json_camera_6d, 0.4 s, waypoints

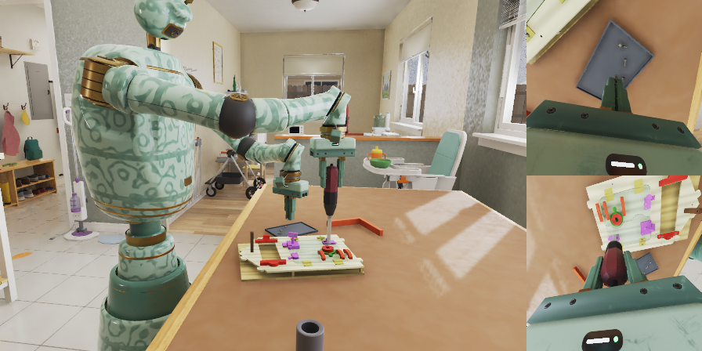R 184 20 932, 1 98 19, -99 3 -12, 34. L 88 132 1131, 1 98 21, -77 -13 63, 2. Base. Camera 410, 0 -98 -20
{"right": {"position": [0.184, 0.020, 0.932], "rotation": [0.118, 0.189, -0.975, -0.993, 0.028, -0.115], "gripper": 0.034}, "left": {"position": [0.088, 0.132, 1.131], "rotation": [-0.639, 0.163, -0.752, -0.769, -0.126, 0.627], "gripper": 0.002}, "base": [0.000, 0.000, 0.000]}

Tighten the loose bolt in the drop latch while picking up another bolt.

{"right": {"position": [0.184, 0.025, 0.932], "rotation": [0.117, 0.190, -0.975, -0.993, 0.026, -0.114], "gripper": 0.024}, "left": {"position": [0.090, 0.127, 1.110], "rotation": [-0.946, 0.162, -0.282, -0.311, -0.197, 0.930], "gripper": 0.000}, "base": [0.000, 0.000, 0.000]}
